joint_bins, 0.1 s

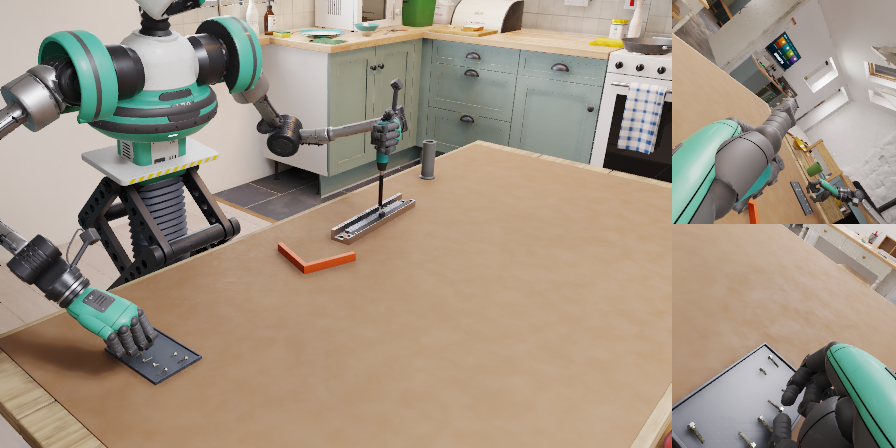R joints 8 69 -14 90 101 -41 -30, 495 -394 24, 4 24 -97, 93 35 12, 1, tips 17 35 107, 18 59 108, 6 43 74, -10 41 66, -22 39 60. L joints 5 31 31 95 122 -91 18, 404 320 242, -23 -97 4, -97 23 -1, 0, tips 65 -96 79, 22 -49 84, 5 -46 84, -11 -42 81, -29 -53 80. Torso joints 235. Base. Camera 1334 -843 658, -60 69 -41, 75 66 1

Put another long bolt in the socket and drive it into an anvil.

128 128 128 128 128 128 128 2 128 128 128 128 128 128 128 128 128 128 128 128 128 128 128 129 128 128 127 128 128 128 0 128 128 128 128 128 128 128 128 128 128 128 128 128 128 128 128 128 128 128
